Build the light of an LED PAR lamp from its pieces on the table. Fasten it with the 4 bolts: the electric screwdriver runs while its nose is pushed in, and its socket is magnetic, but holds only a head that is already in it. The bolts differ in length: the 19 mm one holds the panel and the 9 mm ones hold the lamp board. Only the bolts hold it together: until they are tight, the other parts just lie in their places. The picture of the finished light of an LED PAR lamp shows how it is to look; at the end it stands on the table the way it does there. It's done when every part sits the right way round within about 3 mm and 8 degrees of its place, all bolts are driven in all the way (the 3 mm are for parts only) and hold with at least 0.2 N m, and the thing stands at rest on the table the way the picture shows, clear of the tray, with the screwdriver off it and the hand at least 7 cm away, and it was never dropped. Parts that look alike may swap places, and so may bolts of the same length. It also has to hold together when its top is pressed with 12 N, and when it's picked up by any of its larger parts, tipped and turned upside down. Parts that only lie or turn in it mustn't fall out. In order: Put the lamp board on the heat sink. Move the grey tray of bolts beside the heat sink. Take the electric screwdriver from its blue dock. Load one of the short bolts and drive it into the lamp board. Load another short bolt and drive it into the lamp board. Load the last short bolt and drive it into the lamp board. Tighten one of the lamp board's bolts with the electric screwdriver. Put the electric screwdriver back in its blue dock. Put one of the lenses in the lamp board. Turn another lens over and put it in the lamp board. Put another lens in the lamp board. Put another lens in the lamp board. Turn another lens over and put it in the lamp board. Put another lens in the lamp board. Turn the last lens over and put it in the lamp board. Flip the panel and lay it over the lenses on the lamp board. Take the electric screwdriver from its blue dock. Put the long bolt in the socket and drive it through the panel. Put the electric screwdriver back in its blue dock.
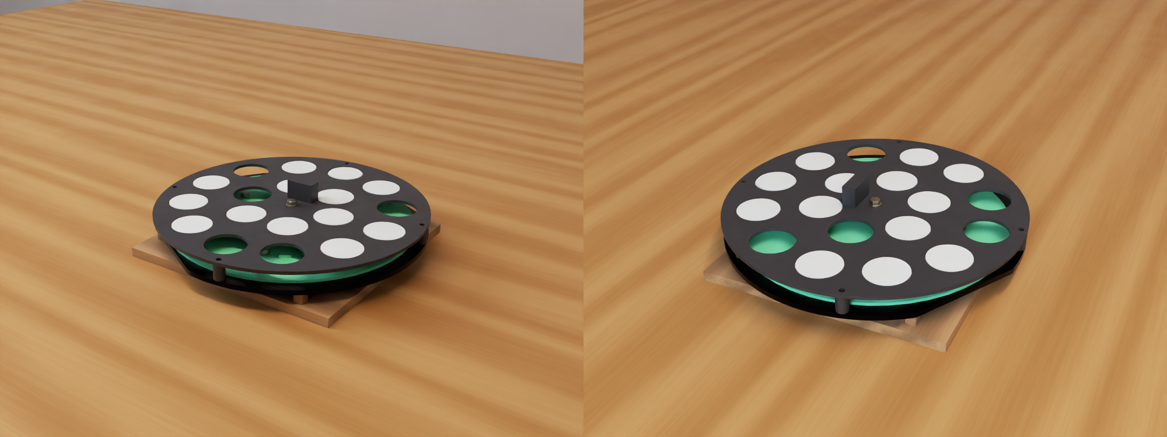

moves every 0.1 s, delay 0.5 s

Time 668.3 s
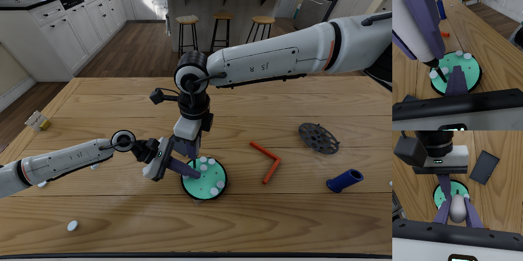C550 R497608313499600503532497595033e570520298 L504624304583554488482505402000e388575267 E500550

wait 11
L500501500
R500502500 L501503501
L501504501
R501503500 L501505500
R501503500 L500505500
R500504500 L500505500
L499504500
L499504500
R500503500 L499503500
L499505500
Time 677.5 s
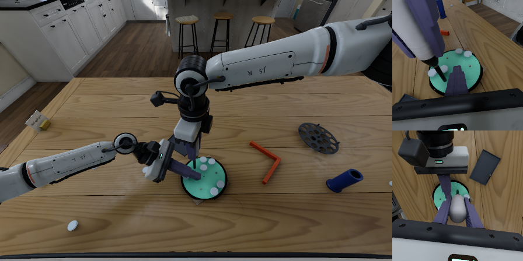C550 R497610314500600503532497595033e570521299 L504627304584554488482505402000e389577267 E500550

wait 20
R500503501
R500499500
R500494500
R500491500
R500489500
R500492500
hold
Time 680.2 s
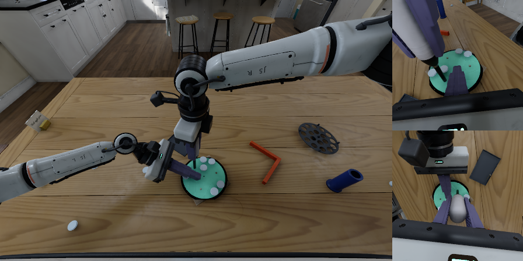C550 R497609314499600504532497595033e570520298 L504627304584554488482505402000e389577267 E500550

R500499501
hold
hold
R500499500
hold
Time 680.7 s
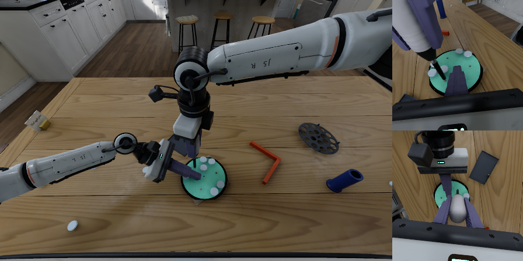C550 R497606313499600504532497595033e570519298 L504627304584553488482505402000e389577267 E500550

R500497500
R500489500
R501481496
R504479484
R507483471
R509491464
R511501463
R508510471
R505516482e501502501
